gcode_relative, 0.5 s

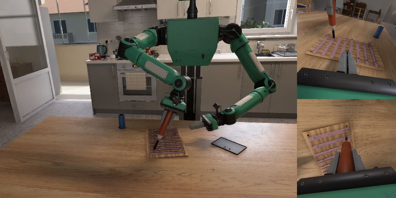R 652 -127 159, 7 -37 -93, 19 -91 38, 29. L 535 4 81, 28 -94 -21, -96 -29 0, 2. Base. Camera 1617 -32 606, -93 -17 -32, -17 99 -4

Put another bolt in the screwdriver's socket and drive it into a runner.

T1 G91 G1 X-5.4 Y14.4 Z20.7 A-1.9 B-0.5 C0.3 S0.0
T2 G91 G1 X0.0 Y0.0 Z0.0 A0.0 B0.0 C0.0 S0.3
